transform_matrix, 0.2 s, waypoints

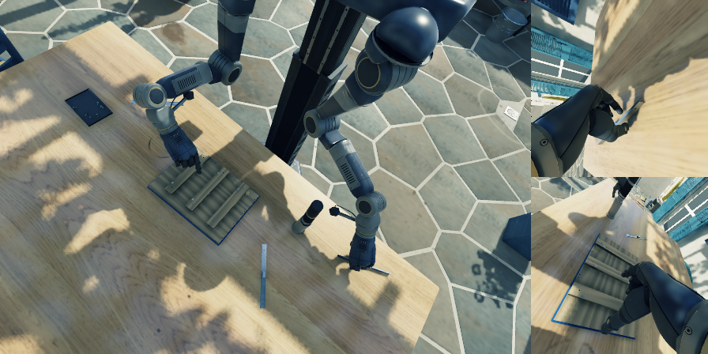R 403 -112 93, 0 0 -100, 11 99 0, 71, tips 15 -12 123, 15 104 124, 6 44 74, -10 40 66, -21 39 59. L 267 521 19, -11 36 -93, -93 -36 -3, 10, tips 15 -29 125, 15 -64 125, 6 -44 74, -10 -40 66, -22 -39 59. Base. Camera 660 253 907, -42 -15 -89, -63 76 17
right matrix: -0.994 0.113 -0.002 0.403 0.113 0.994 -0.002 -0.112 0.002 -0.002 -1.000 0.093; gripper: 0.071; thumb: 0.015 -0.012 0.123; index: 0.015 0.104 0.124; middle: 0.006 0.044 0.074; ring: -0.010 0.040 0.066; little: -0.021 0.039 0.059
left matrix: 0.347 -0.931 -0.110 0.267 -0.860 -0.363 0.359 0.521 -0.374 -0.030 -0.927 0.019; gripper: 0.010; thumb: 0.015 -0.029 0.125; index: 0.015 -0.064 0.125; middle: 0.006 -0.044 0.074; ring: -0.010 -0.040 0.066; little: -0.022 -0.039 0.059
base: 0.000 0.000 0.000

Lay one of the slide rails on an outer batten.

right matrix: -0.994 0.113 -0.002 0.402 0.113 0.994 -0.002 -0.112 0.002 -0.002 -1.000 0.094; thumb: 0.016 -0.012 0.123; index: 0.015 0.105 0.124; middle: 0.006 0.043 0.074
left matrix: 0.348 -0.931 -0.112 0.267 -0.859 -0.364 0.359 0.521 -0.374 -0.029 -0.927 0.017; index: 0.015 -0.065 0.125; little: -0.021 -0.039 0.059
